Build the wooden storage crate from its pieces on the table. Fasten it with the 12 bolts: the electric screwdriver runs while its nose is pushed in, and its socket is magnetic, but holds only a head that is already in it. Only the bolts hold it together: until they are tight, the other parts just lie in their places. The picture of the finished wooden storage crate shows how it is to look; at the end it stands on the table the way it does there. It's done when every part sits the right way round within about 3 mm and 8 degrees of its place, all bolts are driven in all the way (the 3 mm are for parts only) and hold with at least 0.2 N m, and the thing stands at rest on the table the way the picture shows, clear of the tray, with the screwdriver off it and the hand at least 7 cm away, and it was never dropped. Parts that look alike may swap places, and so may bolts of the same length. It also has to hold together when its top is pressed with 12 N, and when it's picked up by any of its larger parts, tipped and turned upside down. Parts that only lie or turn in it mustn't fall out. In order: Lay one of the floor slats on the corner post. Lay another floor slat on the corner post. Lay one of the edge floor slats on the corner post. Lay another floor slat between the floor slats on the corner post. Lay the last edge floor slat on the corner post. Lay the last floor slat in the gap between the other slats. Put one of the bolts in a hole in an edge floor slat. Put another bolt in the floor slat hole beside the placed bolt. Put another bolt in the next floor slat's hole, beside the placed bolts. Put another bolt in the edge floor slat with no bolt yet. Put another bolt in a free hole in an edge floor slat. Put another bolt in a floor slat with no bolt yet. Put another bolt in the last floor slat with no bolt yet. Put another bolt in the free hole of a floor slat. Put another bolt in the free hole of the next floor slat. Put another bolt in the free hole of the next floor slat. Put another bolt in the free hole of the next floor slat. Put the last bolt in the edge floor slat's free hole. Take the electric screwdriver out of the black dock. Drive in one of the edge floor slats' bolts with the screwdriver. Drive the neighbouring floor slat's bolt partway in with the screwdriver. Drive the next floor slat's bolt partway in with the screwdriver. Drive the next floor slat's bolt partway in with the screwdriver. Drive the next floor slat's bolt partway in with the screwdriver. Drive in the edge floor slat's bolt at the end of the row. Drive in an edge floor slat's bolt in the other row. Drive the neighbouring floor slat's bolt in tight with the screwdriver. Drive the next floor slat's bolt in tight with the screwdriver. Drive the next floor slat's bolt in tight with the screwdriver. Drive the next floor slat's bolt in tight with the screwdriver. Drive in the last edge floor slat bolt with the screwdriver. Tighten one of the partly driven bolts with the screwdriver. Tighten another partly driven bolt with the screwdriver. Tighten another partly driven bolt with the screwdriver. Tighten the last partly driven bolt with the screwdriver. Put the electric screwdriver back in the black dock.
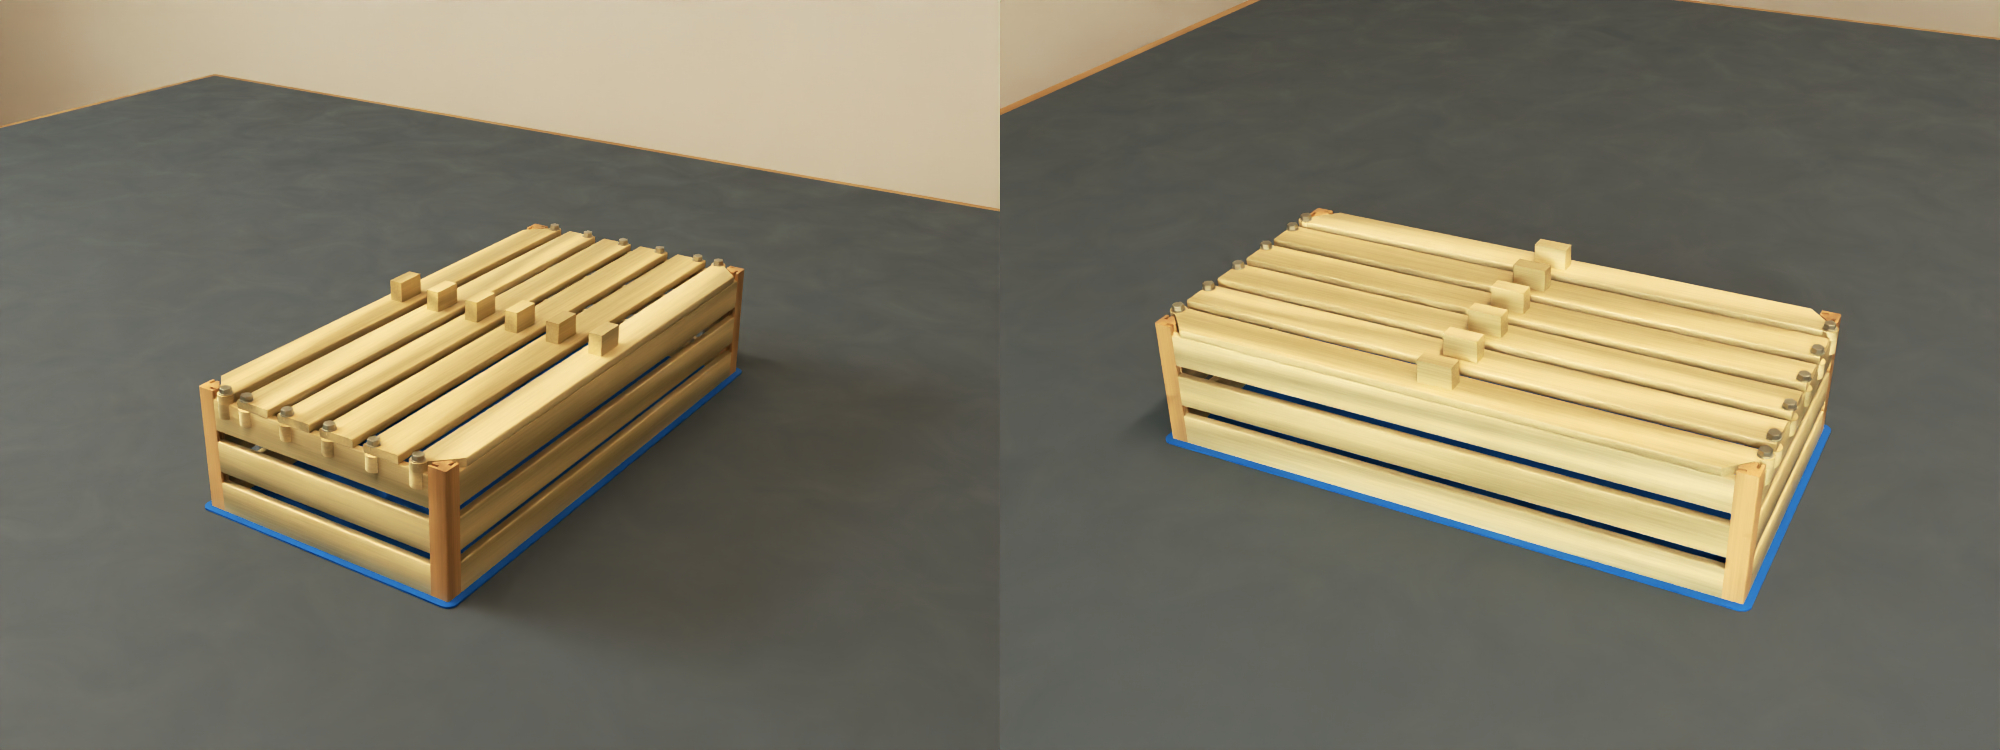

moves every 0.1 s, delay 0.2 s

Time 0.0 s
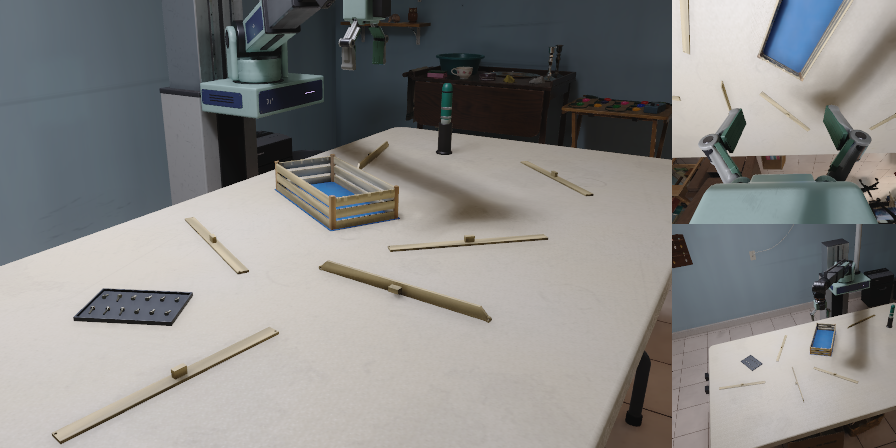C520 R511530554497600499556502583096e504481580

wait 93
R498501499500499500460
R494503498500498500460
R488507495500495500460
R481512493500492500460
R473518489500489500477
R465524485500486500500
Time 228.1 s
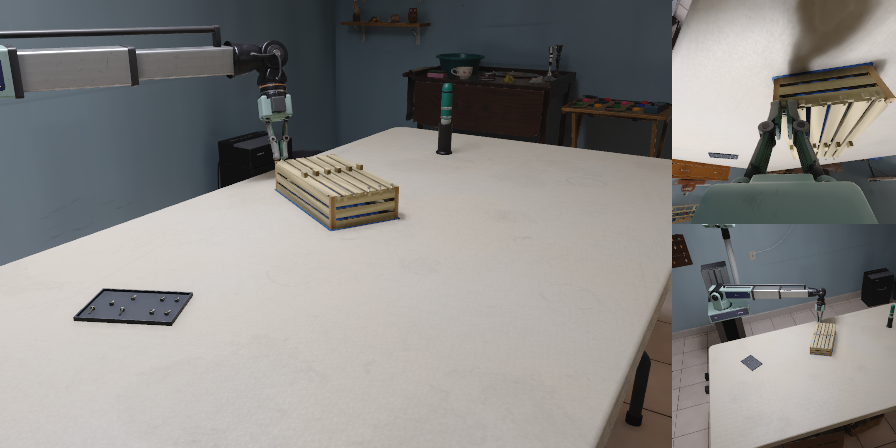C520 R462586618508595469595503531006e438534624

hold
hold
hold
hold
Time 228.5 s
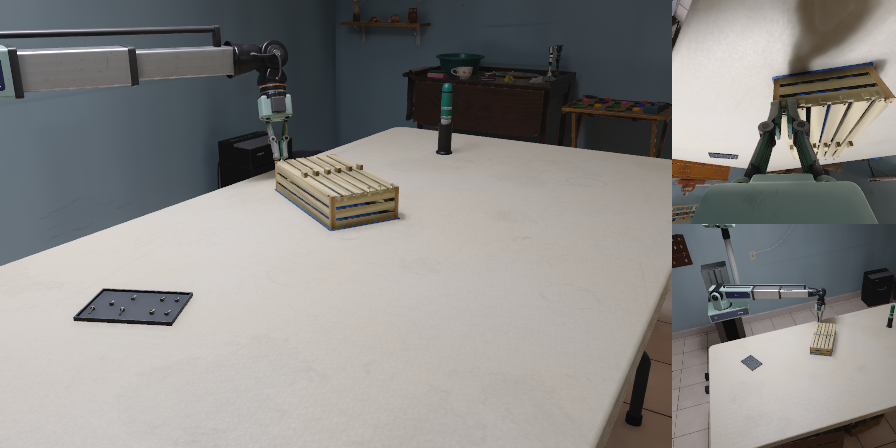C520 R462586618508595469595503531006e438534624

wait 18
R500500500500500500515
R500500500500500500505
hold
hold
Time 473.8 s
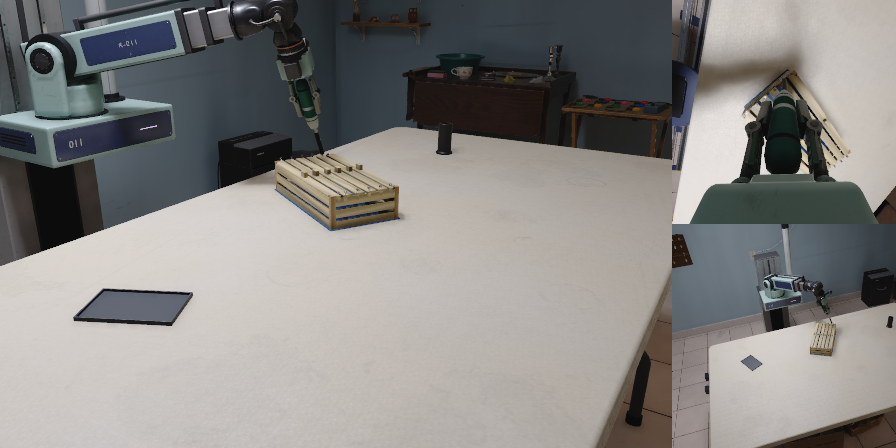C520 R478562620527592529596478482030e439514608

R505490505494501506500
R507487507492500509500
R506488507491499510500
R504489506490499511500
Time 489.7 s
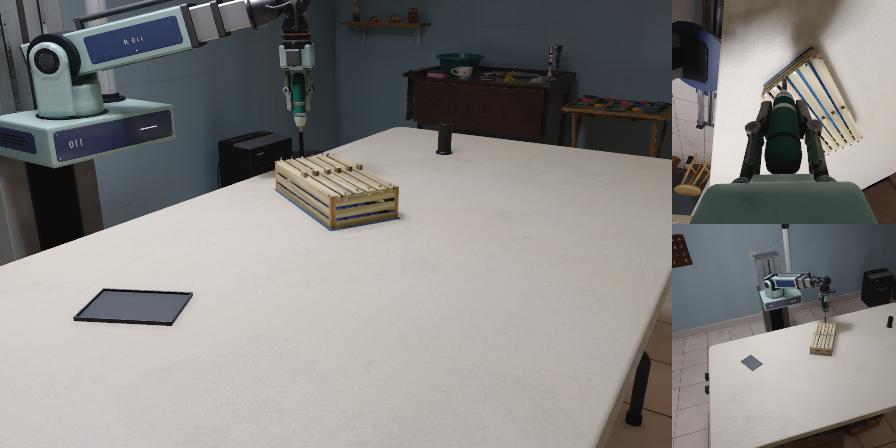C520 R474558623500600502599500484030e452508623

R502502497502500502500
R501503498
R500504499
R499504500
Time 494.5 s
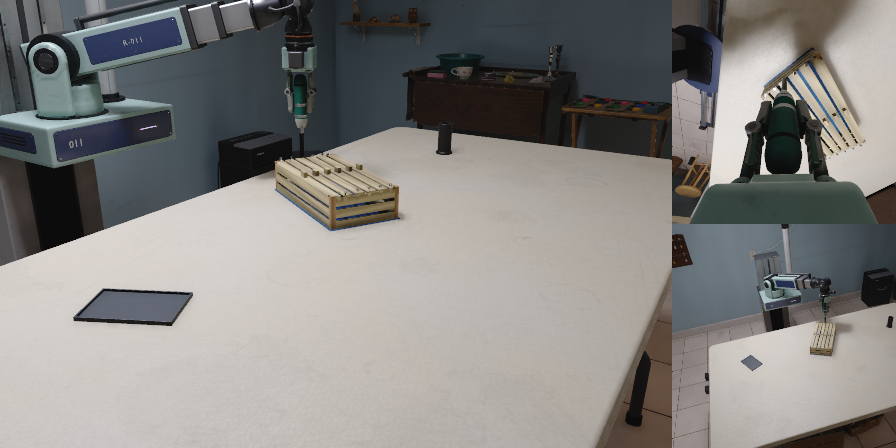C520 R475559622498600505599503484030e454508621

hold
hold
hold
hold
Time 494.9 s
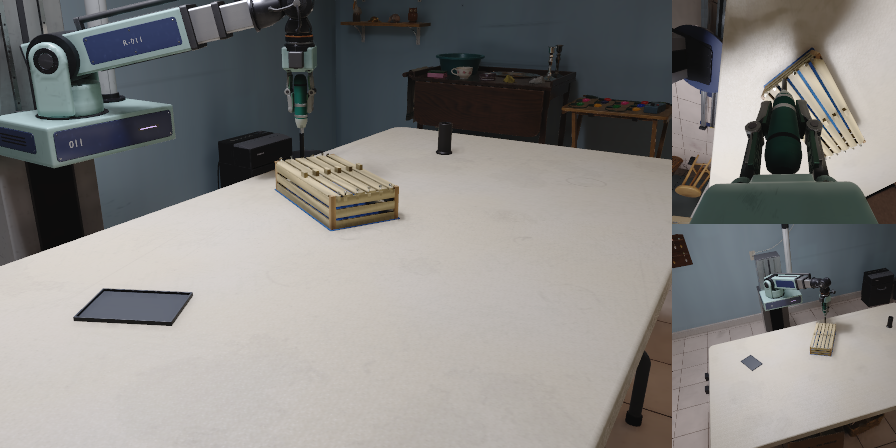C520 R475559622498600505599503484030e454508621

hold
hold
hold
hold
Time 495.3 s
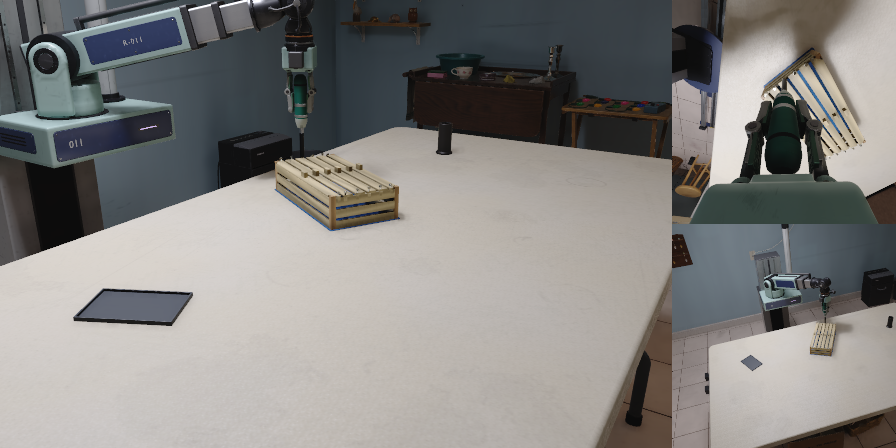C520 R475559622498600505599503484030e454508621

hold
hold
hold
hold
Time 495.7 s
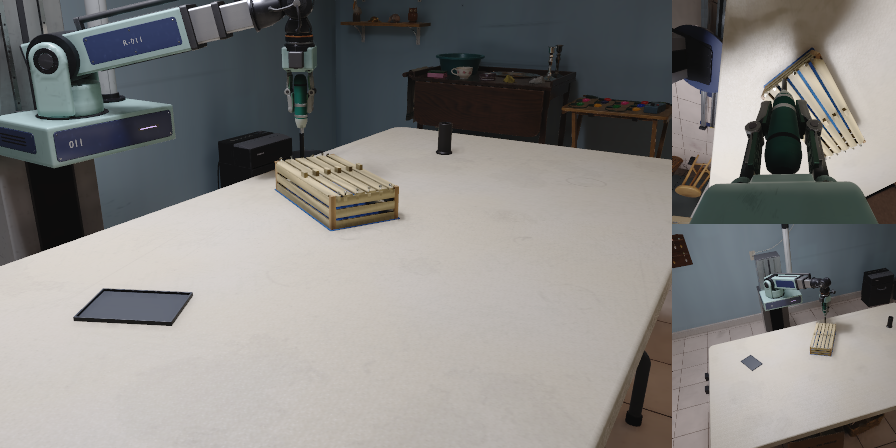C520 R475559622498600505599503484030e454508621

hold
R498501494504500499500
R495501486512500496500
R493502479518500494500
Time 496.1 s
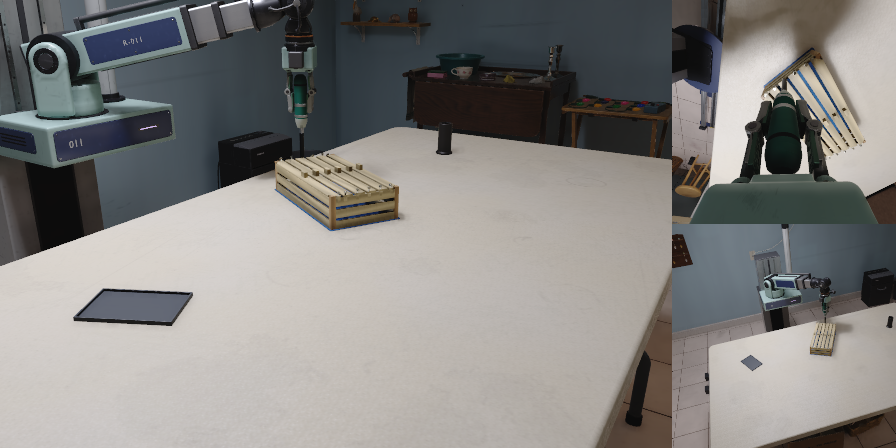C520 R475559621498600506599503484030e454508620

R491504476521500493500
R491506476522500493500
R491507477522500493500
R493506481517500494500
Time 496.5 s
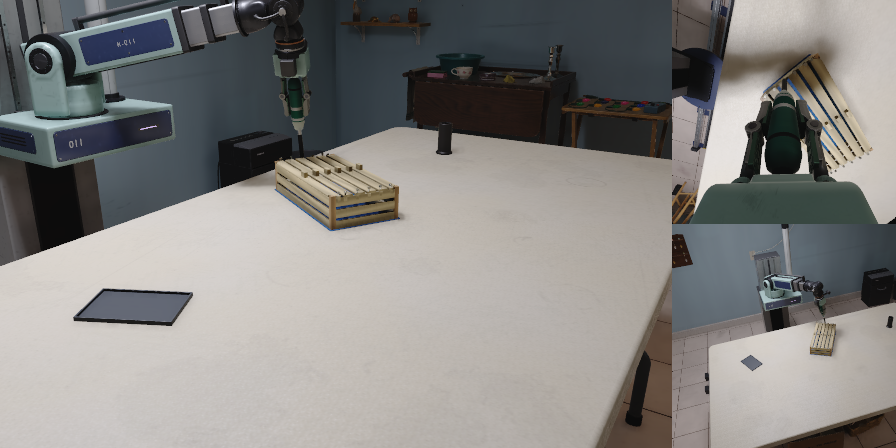C520 R472560614507595530599498484030e446511603

R496502489510500497500
R499496498501500500500
R502490505494500503500
R503488509490500504500
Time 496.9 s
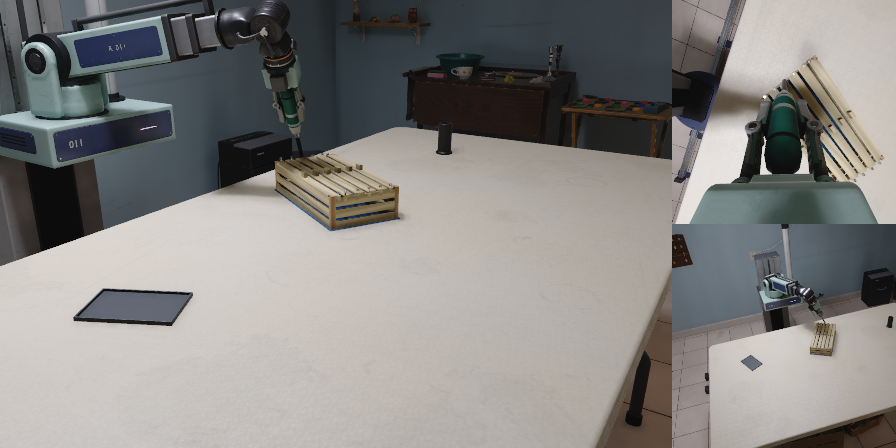C520 R470561609512589544599495484030e442515593

R503488510488499504500
R501489511487499505500
R500490512486499506500
R499492512485500507500
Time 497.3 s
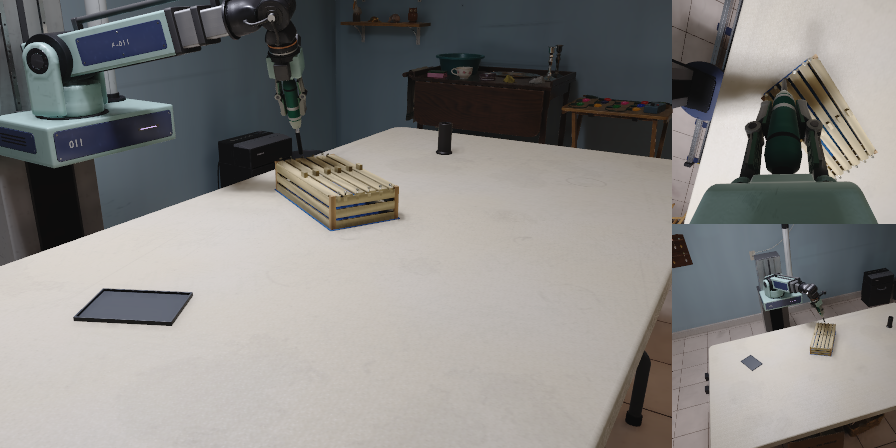C520 R471557612507594532599498485030e446509601

R499494512485500507500
R499496511485500507500
R499497511487500506500
R499498509489500505500
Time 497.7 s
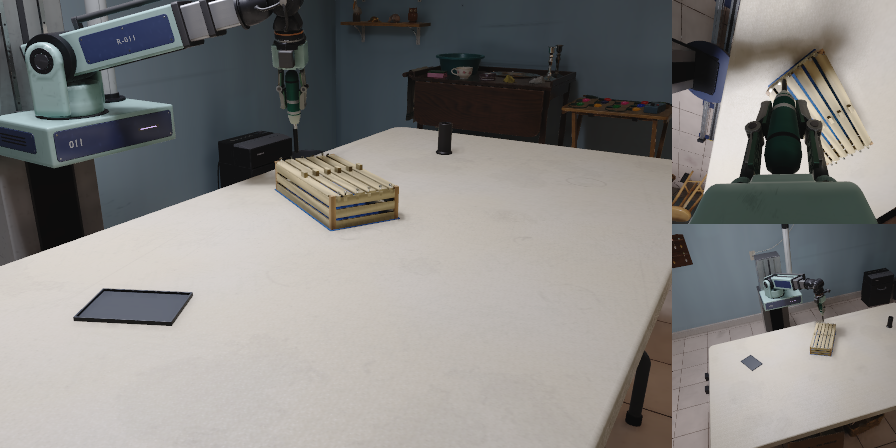C520 R471555617498599515599504485030e450506612

R499499508491500505500
R500500507492500504500
R501501505494500503500
R501502503
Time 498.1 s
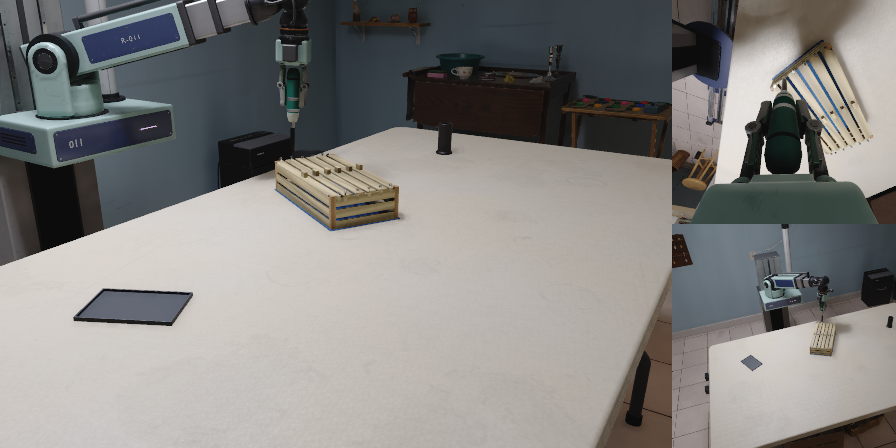C520 R471554620492600503598508484030e453505620

R500503501
R500503500
R500502500
R500502500
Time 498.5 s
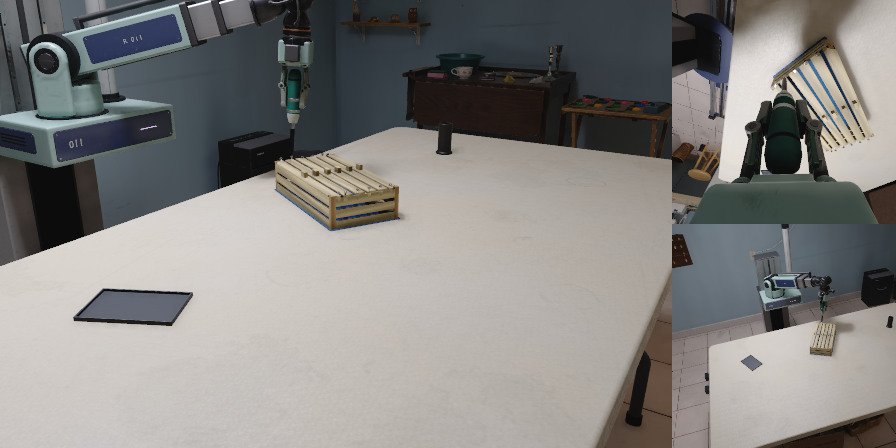C520 R471555620491600500598509484030e454506622

R499501500499500500500
hold
hold
R500500500
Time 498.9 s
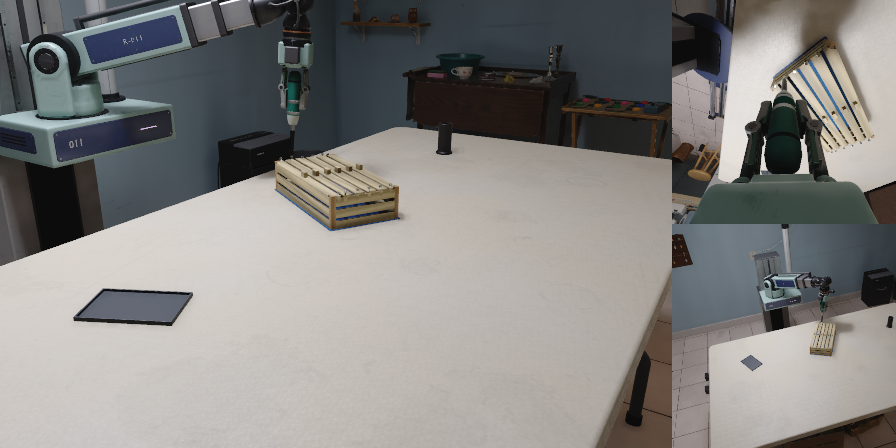C520 R471556620491600499598509484030e454507622

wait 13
R500500501
R500502502
R500503502
R500503500
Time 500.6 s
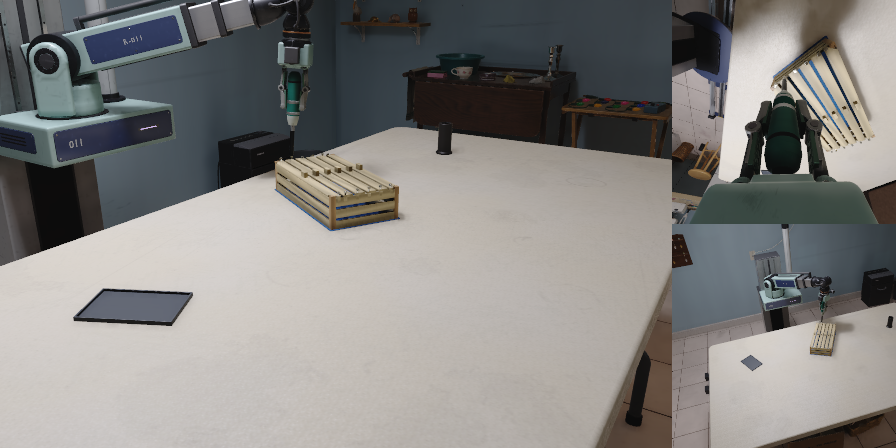C520 R471557621491600499598509484030e454507623

R500503499
R500503499
hold
hold
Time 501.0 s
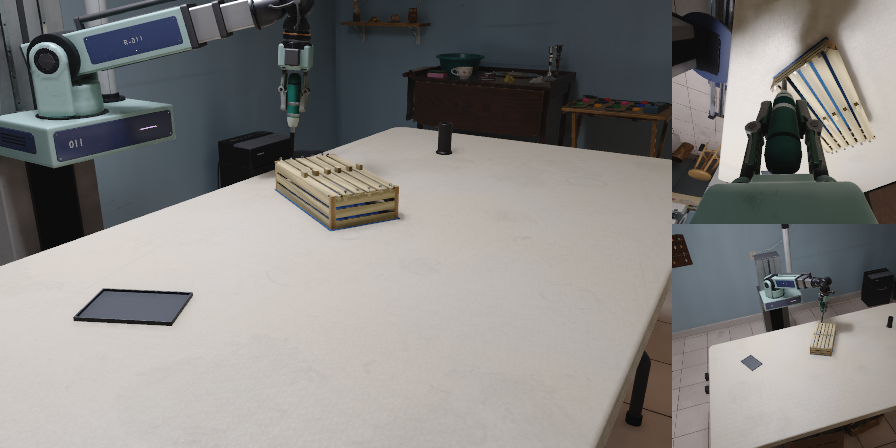C520 R471557621491600499598509484030e454508623

hold
R500500500
R500499500
hold
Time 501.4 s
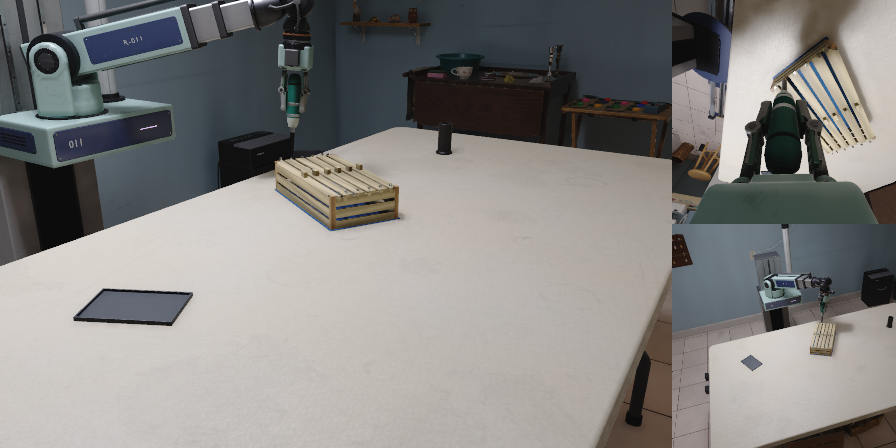C520 R471558621491600499598509484030e454508623

hold
hold
hold
hold
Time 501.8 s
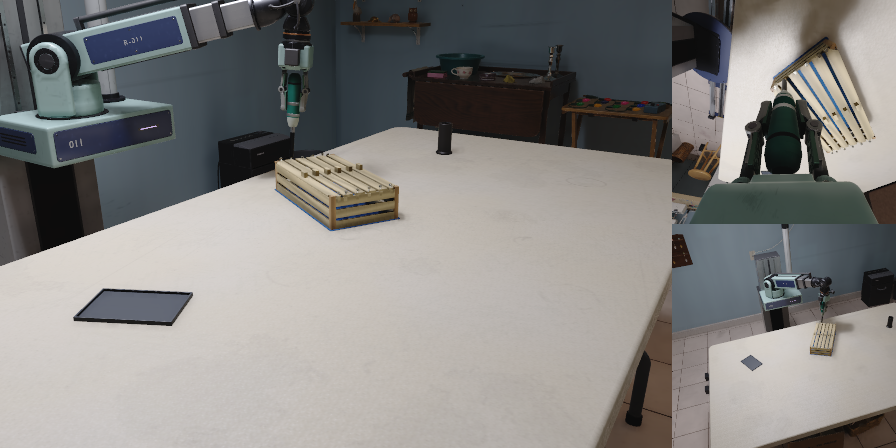C520 R471557621491600499598509484030e454508623

hold
R500500499501500500500
R498500498502500498500
R496500496504500496500
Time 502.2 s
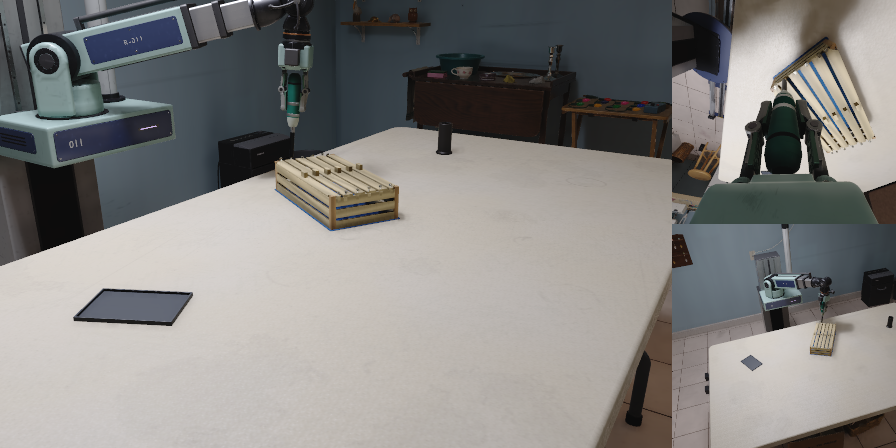C520 R471557621491600499598509484030e454508622

R495500495504500494500
R495501495504500494500
R497502497
R499504498
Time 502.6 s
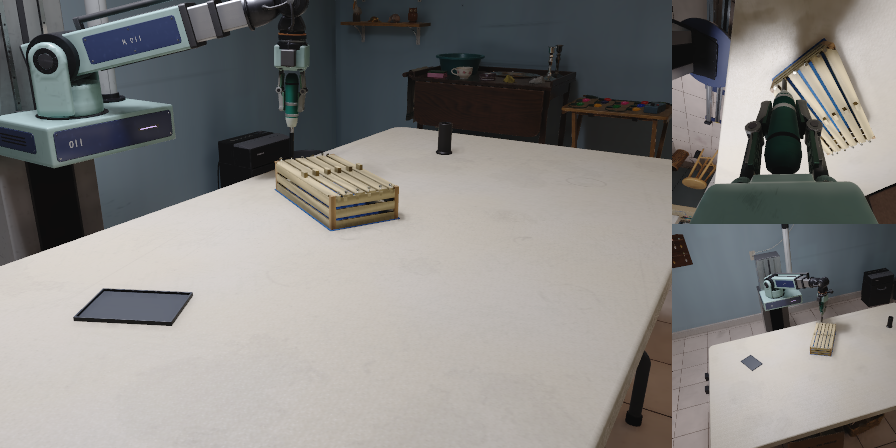C520 R469557619496600504599504484030e449508619

R500505499
R501505500500500500500
R500504500
R500504500
